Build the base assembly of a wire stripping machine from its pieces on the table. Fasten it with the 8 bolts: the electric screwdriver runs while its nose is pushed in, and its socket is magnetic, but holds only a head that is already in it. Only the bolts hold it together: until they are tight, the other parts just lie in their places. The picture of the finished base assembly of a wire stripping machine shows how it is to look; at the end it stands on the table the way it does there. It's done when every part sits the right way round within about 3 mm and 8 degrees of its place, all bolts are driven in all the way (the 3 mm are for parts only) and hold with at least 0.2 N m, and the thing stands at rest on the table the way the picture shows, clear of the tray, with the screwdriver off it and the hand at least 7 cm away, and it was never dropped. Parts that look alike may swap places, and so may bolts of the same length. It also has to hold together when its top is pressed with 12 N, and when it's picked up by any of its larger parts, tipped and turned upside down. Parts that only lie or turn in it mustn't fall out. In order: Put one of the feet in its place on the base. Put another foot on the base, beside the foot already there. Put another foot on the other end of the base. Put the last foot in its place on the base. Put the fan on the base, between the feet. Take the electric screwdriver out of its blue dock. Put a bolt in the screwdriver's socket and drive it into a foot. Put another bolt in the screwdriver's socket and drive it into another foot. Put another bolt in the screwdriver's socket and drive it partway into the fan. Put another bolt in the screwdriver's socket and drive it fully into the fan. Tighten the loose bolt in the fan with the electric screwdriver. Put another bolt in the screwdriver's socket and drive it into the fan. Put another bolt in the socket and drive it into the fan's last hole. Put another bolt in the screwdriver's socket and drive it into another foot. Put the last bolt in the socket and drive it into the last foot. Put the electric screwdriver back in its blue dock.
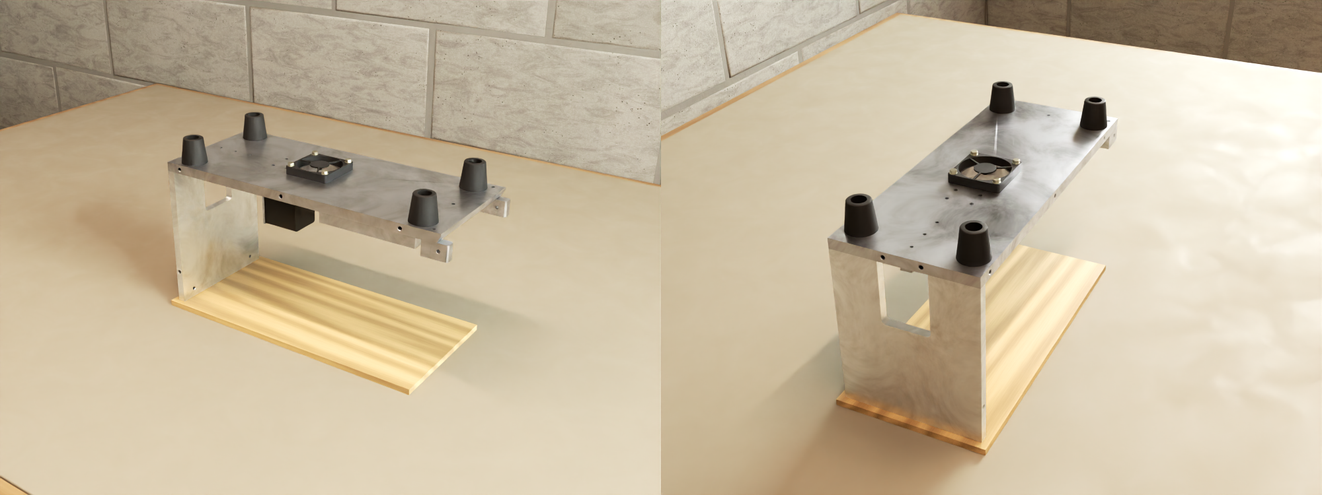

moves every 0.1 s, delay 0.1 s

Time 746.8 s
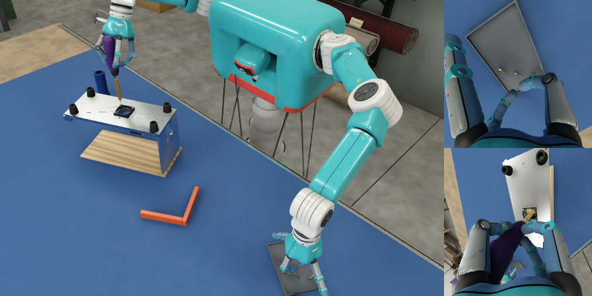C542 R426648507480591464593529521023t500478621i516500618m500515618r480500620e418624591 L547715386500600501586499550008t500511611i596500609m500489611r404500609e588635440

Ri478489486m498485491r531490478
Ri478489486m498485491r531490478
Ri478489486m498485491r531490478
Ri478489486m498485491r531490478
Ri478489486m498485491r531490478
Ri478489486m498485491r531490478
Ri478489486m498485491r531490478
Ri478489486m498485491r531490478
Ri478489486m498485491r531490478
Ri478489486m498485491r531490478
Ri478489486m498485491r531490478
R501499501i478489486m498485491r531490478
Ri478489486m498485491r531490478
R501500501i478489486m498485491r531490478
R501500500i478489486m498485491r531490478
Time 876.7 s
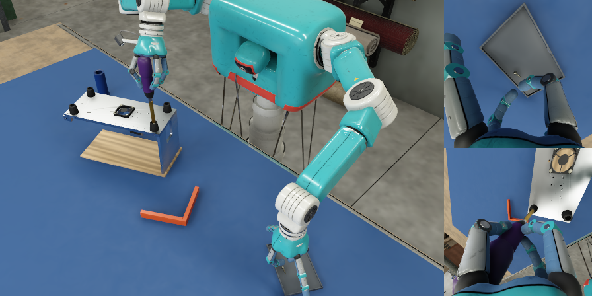C542 R453649481491592462585527546023t500478620i516500618m500514618r480500620e433625565 L540715389500600501594500535007t500510612i596500608m500490611r404500609e585635440

Ri479489487m497488494r530490479
R501498500t500527482i479489486m497488493r530490479
R501497500i479489486m497488493r530490479
R501496500i479489487m497488494r530490479
R501495501t500526483i479489487m497488494r530490479
R501495501i479489487m497488494r530490479
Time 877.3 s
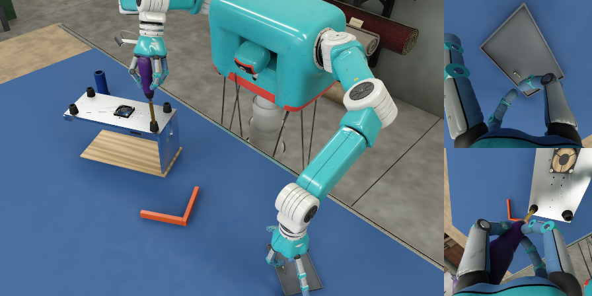C542 R453649480491592462585527546023t500478620i516500618m500514618r480500620e433624565 L540715389500600501594500535007t500510612i596500608m500490611r404500609e585635440

Ri479489486m497488493r530490478
Rt500527482i479489486m497488493r530490479
Ri479489486m497488493r530490479
Rt500526483i479489487m497488494r530490479
Ri479489487m497488494r530490479
Ri479489487m497488494r530490479
